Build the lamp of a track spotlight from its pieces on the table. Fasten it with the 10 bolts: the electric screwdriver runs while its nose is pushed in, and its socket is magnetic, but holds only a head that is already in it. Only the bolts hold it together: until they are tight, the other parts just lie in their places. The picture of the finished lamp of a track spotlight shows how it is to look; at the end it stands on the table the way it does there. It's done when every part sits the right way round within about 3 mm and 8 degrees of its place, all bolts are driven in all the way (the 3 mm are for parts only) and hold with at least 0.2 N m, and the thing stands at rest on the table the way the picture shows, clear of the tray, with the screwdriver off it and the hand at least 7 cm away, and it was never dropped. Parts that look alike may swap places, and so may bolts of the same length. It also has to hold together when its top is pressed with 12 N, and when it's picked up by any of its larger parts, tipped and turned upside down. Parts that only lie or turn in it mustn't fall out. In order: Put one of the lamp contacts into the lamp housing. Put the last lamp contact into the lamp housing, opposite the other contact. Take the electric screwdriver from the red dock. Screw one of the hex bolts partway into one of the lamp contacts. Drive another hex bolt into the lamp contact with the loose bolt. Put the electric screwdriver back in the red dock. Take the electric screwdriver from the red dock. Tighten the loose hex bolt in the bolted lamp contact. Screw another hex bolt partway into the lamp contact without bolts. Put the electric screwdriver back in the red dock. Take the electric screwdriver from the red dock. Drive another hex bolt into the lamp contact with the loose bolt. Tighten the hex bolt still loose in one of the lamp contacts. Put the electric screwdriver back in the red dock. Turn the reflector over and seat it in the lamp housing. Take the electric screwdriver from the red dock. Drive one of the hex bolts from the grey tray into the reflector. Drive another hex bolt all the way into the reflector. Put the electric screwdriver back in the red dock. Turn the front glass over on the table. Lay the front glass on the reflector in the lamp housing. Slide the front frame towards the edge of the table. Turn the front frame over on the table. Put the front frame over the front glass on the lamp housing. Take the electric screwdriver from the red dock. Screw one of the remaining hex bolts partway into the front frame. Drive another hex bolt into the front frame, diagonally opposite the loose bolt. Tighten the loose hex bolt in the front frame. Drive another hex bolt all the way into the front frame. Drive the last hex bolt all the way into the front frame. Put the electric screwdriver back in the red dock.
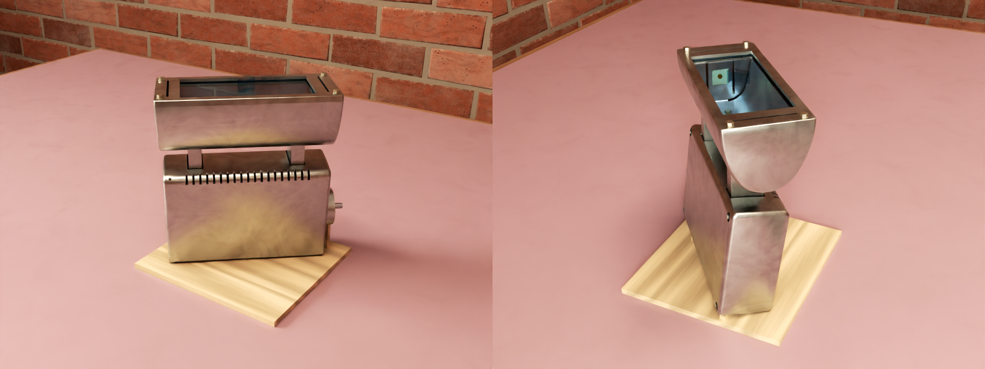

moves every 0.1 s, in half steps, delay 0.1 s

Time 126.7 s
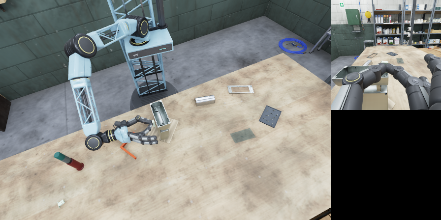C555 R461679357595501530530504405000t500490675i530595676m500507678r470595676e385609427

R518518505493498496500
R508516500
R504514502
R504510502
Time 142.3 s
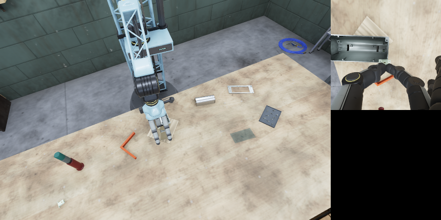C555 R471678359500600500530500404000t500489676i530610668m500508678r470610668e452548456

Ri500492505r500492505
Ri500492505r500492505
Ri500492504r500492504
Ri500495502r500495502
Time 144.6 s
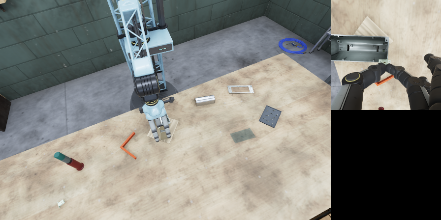C555 R471678359500600500530500404000t500489676i530594676m500508678r470594676e452548457

R499486501500496500500
R501484501500492500500
R504484502501486501500
R503486503501478501500
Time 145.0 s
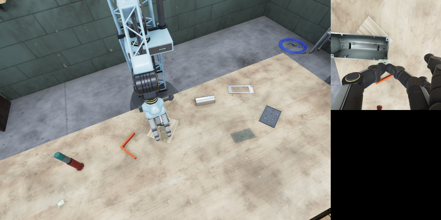C555 R472674360500600500535500406000t500489676i530594676m500508678r470594676e451547458

R504488504501470499500
R505490506501462499500
R507492504500454500500
R508496506500448500500
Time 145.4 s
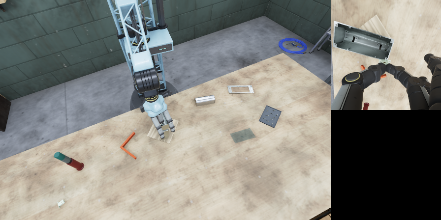C555 R473672361500600500560500420000t500489676i530594676m500508678r470594676e448546458

R508498506500444500500
R507498507500444500500
R508498506500444500500
R510498507500444500500
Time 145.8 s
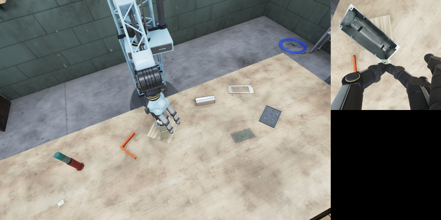C555 R474672362500600500588500452000t500489676i530594676m500508678r470594676e445546458

R508498506500444500500
R508498506500444500500
R508498506500446500500
R508502506500448500500
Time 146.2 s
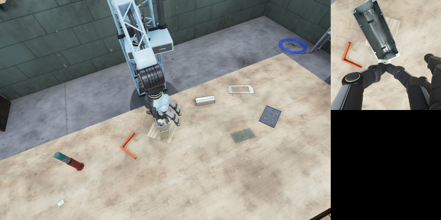C555 R476671363500600500600500493000t500489676i530594676m500508678r470594676e441546458

R508506506500452500500
R507510504500460500500
R506516503501470499500
R504524502500478500500
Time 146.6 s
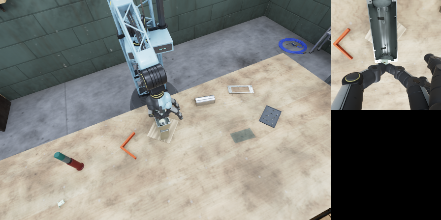C555 R478673364500600500597500524000t500489676i530594676m500508678r470594676e439547457

R501530499500486500500
R503530500500492500500
R501528499
R500524500
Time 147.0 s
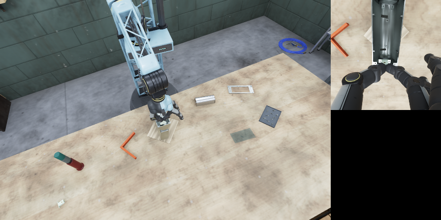C555 R478679364500600500595500531000t500489676i530594676m500508678r470594676e439549454

R501518499
R500512500
R500506500
hold
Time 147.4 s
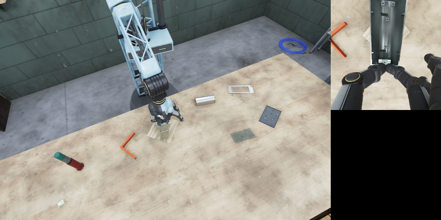C555 R478683364500600500595500531000t500489676i530594676m500508678r470594676e439551452

hold
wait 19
R500502500
R500504500
R500510500
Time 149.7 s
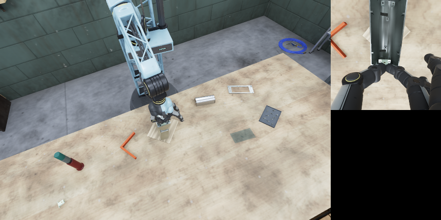C555 R478683364500600500595500531000t500489676i530594676m500508678r470594676e439551452

R499514501499500499500
R500516503
R500516503497498500500
R501514501497498500500
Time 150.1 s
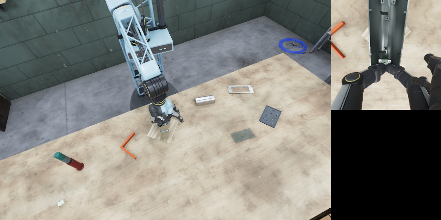C555 R478687364500600499595500531000t500489676i530594676m500508678r470594676e439551451

R501510501
R500506500
hold
hold
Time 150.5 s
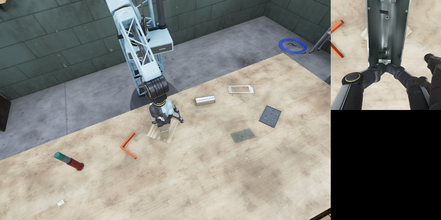C555 R479688364500600498595500531000t500489676i530594676m500508678r470594676e439552451

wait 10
Rt500522489i500502499m500468481r500502499
Rt500512494i500513494m500480490r500513494
Rt500501499i500519490m500497498r500519490
Rt500496500i500522486m500505500r500523486
Rt500496500i500516489r500519487
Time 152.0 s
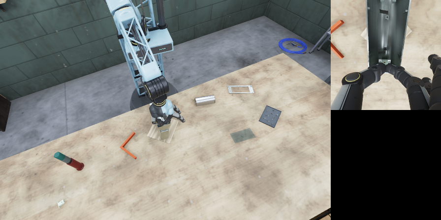C555 R479688364500600498595500531000t500489676i530609669m500508678r470608669e439552451

Ri500513490r500513490
hold
hold
hold
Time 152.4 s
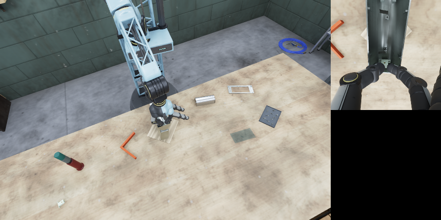C555 R479688364500600498595500531004t500485676i530624658m500513678r470625657e439552451

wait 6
R500498500
R500496500t500498500m500502500
R500490500
R500486500t500497500m500502500
R500480500t500497500m500503500
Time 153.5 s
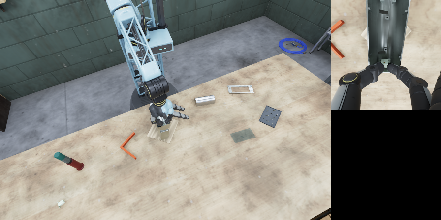C555 R479687364500600498595500531007t500484676i530624658m500514678r470625657e439551452

R500478500
R500478500t500496500m500504500
R500480500t500498500m500502500
R500486500t500496500m500504500
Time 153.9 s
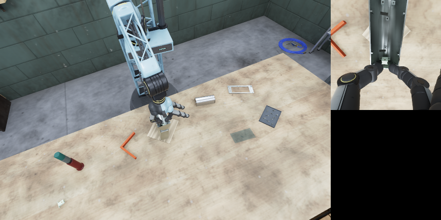C555 R479682364500600498595500531014t500481676i530624658m500518678r470625657e439549454

R500492500
hold
hold
hold
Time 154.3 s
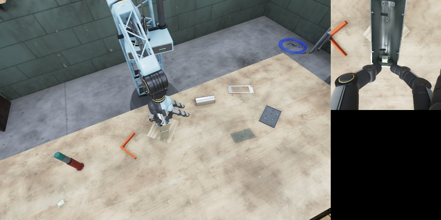C555 R479681364500600498595500531020t500477676i530624658m500521678r470625657e439549454

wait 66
R500498500
R500490500
R500482500
R499470501
R499458501
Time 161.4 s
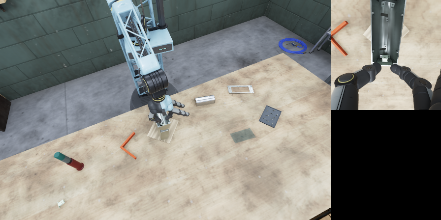C555 R479678364500600498595500531020t500477676i530624658m500521678r470625657e438548456

R499454501
R500458500
R500468500
R499478499
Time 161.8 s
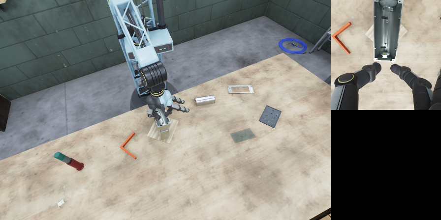C555 R479669364500600498595500532020t500477676i530624657m500521678r470625657e438545459

R500490500
R500498500
R500500500
hold
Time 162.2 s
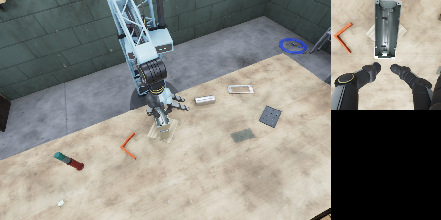C555 R479667364500600498595500531020t500477676i530624658m500521678r470625657e438544460

hold
hold
R497500500 B500500496
R486500497500502500500 B500500488
R468500492500506500500 B500500478
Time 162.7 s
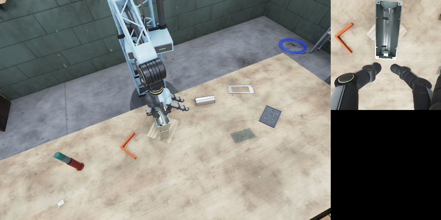C555 R475667363500600498596501530020t500477676i530624657m500521678r470625657e436544460

R452500490499508499500 B500500469
R445500491499508499500 B500500460
R445498494500508500500 B500500452
R446500495501508499500 B500500444
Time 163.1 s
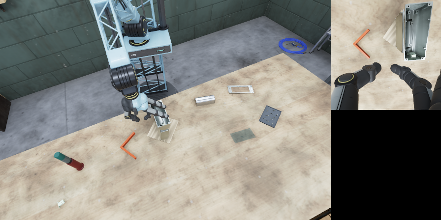C555 R442667359500600498599500512020t500477676i530624657m500521678r470625657e422544461

R450500500501506499500 B500500437
R453500503500506500500 B500500432
R463498504500506500500 B500500428
R472500505500504500500 B500500426
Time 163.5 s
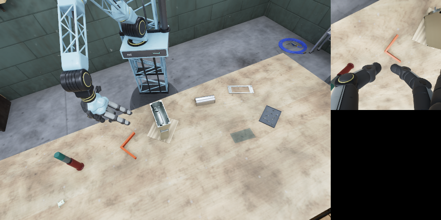C555 R393667363500600498599500487020t500477676i530624657m500521678r470625657e400544466

R477500505500504500500 B500500424
R486500505 B500500424
B500500425
R500500500 B500500427
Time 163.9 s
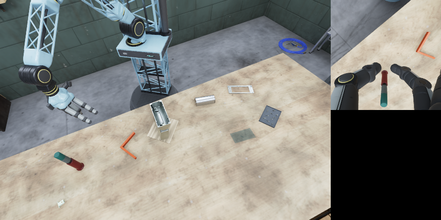C555 R348667378500600498593500464020t500477676i530624657m500521678r470625657e380544476

R507500496 B500500431
R514500492499498501500 B500500436
R523500487499496501500 B500500443
R529498481500494500500 B500500450
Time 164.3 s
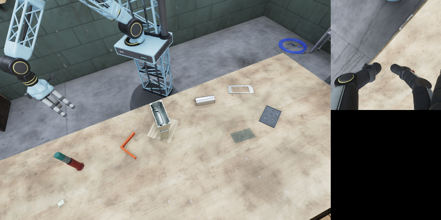C555 R319667395499600498585500447020t500477676i530624657m500521678r470625657e368544487

R533498477501494501500 B500500458
R536500474501494501500 B500500466
R542500469500492500500 B500500476
R544500465500492500500 B500500486
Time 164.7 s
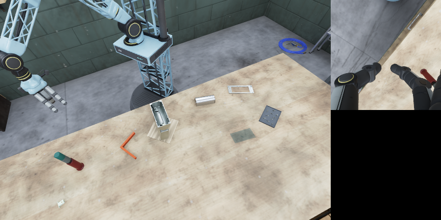C555 R310667402499600498582500443020t500477676i530624657m500521678r470625657e363544491

R545500463500492500500 B502500495
R544500468500492500500 B509500499
R532500476500494500500 B521500500
R516502485500496500500 B534500500
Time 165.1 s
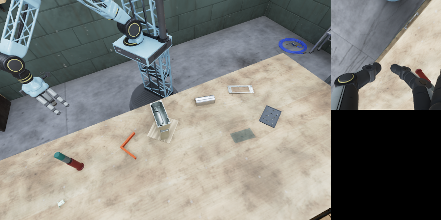C555 R315667394499600498584500446020t500477676i530624657m500521678r470625657e363544485

R507502490 B546500501
B554500501
B560500500
B563500499
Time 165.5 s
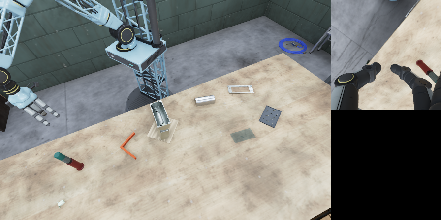C555 R303667374499600498585500447020t500477676i530624657m500521678r470625657e349544467

B562500499
B558500499
B551500500
B541500500
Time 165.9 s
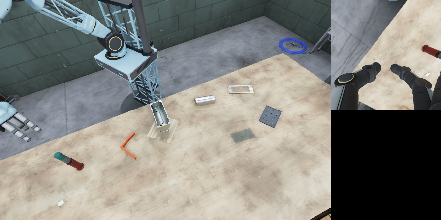C555 R287667355499600498585500447020t500477676i530624657m500521678r470625657e334544447

B530500500
B517500500
R503498500 B505500504
R516498493500496500500 B500500516
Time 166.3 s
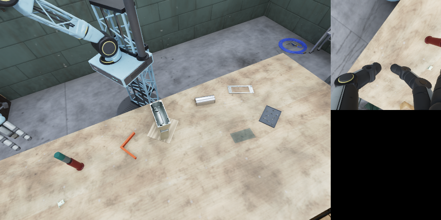C555 R282667348499600498585500447020t500477676i530624657m500521678r470625657e329544440

R542498475500492500500 B499500534
R565502456500488500500 B500500548
R575500455501488501500 B500500556
R559498470501490501500 B499500558
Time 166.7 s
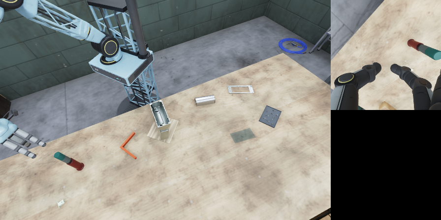C555 R316667328500600499594500466020t500477676i530624657m500521678r470625657e341545429

R532500487 B499500553
R497500503497500500500 B500500541
R461500514499506499500 B500500526
R431500523499510499500
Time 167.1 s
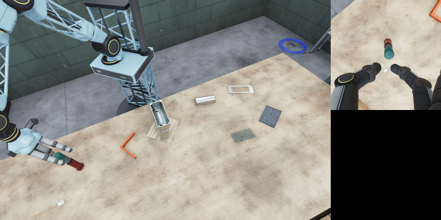C555 R340667320499600498598500478021t500477676i530624657m500521678r470625657e352544423

R421500527499512499500
R434498523500510500500
R461500514500506500500
R484500507500504500500
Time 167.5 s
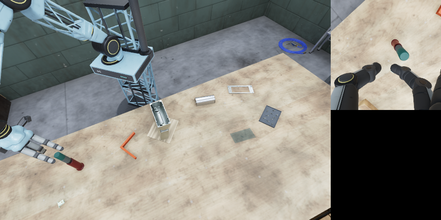C555 R327667324499600498596500472021t500477676i530624657m500521678r470625657e348544426

hold
R496500501
hold
R500500500
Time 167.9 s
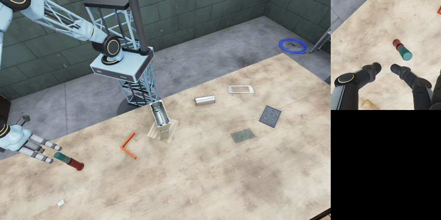C555 R326667324499600498596500471021t500477676i530624657m500521678r470625657e347544426

hold
R500500500
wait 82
R500504497500502500500
R500510492500504500500
R501522480500506500500t500502499m500498499r500499500
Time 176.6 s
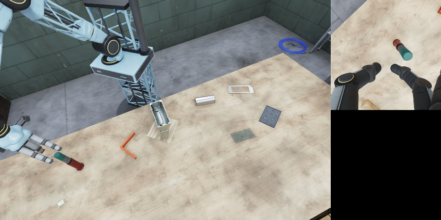C555 R326668324499600498595500470021t500477676i530624657m500521678r470625657e347545425

R502530470500510500500t500505499i500497502m500493498r500497503
R506540459500514500500t500507497i500493506m500489496r500493506
R507552449500516500500t500509497i500492506m500488496r500493506
R508562441500520500500t500498501i500499501m500504502r500496504
